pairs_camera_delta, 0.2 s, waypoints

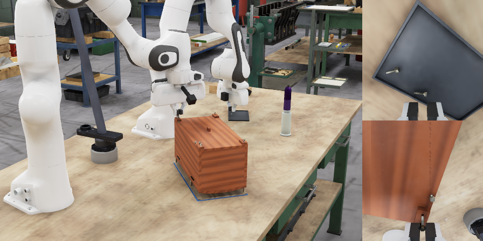R -9 -32 1838, 1 95 32, -88 16 -45, 6. L 236 -57 2451, 0 95 31, 52 26 -81, 10. Camera 757, -1 -95 -32

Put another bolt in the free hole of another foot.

R: position x=+0 y=+2 z=+1 grip=-6 | L: position x=+2 y=+9 z=+1 rotation rx=+0.0 ry=+0.3 rz=+0.1 grip=+1
